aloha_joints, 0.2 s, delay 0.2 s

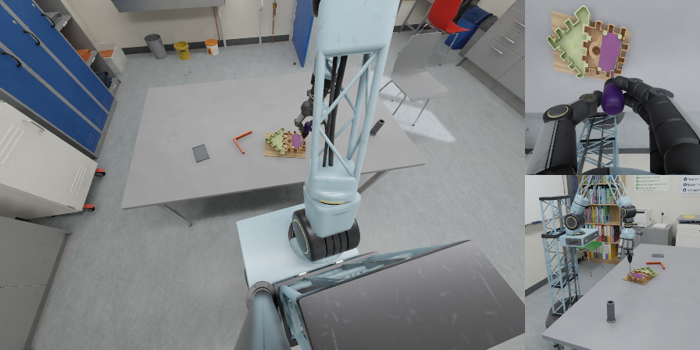R joints -1 24 -27 122 18 37 61, 558 -202 206, 1 0 -100, -17 -99 0, 27, tips 0 -26 175, 30 10 177, 0 24 177, -30 95 176. Torso joints 503. Base. Camera 3 186 876, 47 -13 -88, -26 -96 0
[-0.010, 0.424, -0.471, 2.122, 0.323, 0.653, 1.061, 0.17, 0.000, -0.026, 0.175, 0.030, 0.010, 0.177, 0.000, 0.024, 0.177, -0.030, 0.095, 0.176, 0.503, 0.000, 0.000, 0.000]

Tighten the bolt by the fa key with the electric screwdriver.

[-0.005, 0.431, -0.466, 2.125, 0.329, 0.643, 1.055, 0.08, 0.000, -0.003, 0.166, 0.030, -0.006, 0.170, 0.000, 0.003, 0.168, -0.030, 0.094, 0.176, 0.502, 0.000, 0.000, 0.000]
